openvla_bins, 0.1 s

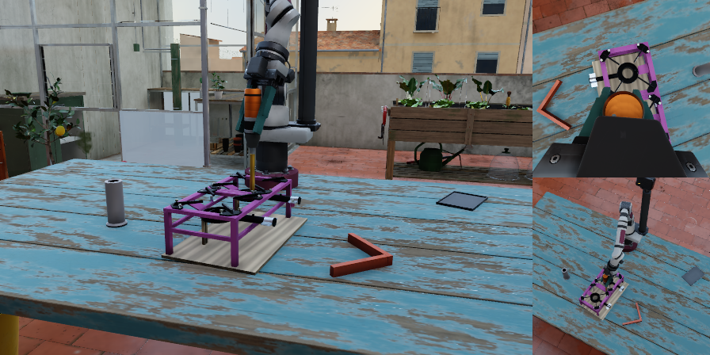R -34 -102 907, -28 95 -13, -78 -15 61, 35. Camera 364, 1 -97 -24

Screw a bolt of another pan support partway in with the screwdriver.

128 128 128 128 128 128 0
